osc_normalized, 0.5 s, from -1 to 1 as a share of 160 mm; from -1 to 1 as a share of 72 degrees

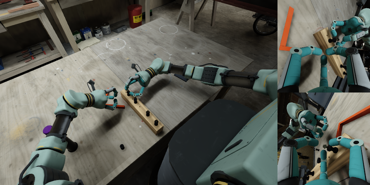R 568 36 99, -1 99 -16, 1 -16 -99, 31, tips 0 -24 132, 21 12 133, -20 11 133. L 573 109 93, 9 -76 -64, 8 -64 77, 12, tips 0 14 133, 12 -7 132, -12 -7 132. Base. Camera 151 245 661, 51 -35 -78, -61 -79 -5

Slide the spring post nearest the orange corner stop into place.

[-0.001, 0.002, -0.003, -0.175, -0.002, 0.001, 0.56, 0.000, 0.000, 0.000, 0.000, 0.000, 0.000, 0.000, 0.000, 0.000, 0.000, 0.000, 0.000, 0.000, 0.000, 0.000, 0.83, 0.000, 0.000, 0.000, 0.000, 0.000, 0.000, 0.000, 0.000, 0.000, 0.000, 0.000, 0.000]
